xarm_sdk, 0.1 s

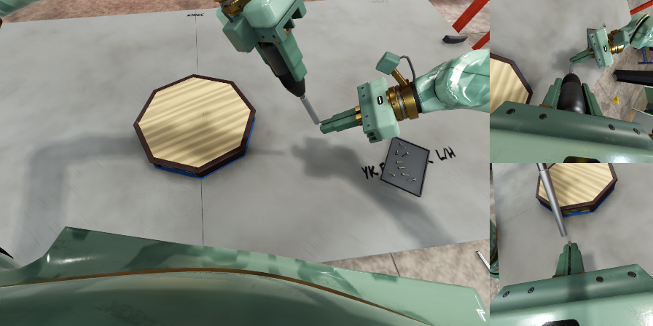R 460 -135 116, -1 74 -68, 100 0 -1, 2. L 456 -23 256, 0 -57 -82, -62 -65 45, 36. Base. Camera 172 8 488, 43 6 -90, 14 -99 0
right.set_servo_cartesian([460.0, -134.6, 116.2, -179.1, -47.4, 89.2])
right.set_gripper_position(13)
left.set_servo_cartesian([456.0, -22.7, 255.8, 151.1, -20.4, -32.8])
left.set_gripper_position(282)
base.move(0.0, 0.0, 0.0)

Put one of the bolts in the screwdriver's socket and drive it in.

right.set_servo_cartesian([457.3, -130.0, 119.7, -179.8, -47.4, 89.8])
right.set_gripper_position(0)
left.set_servo_cartesian([455.9, -22.6, 256.8, 151.1, -20.5, -32.7])
left.set_gripper_position(112)
base.move(0.0, -0.3, 0.0)
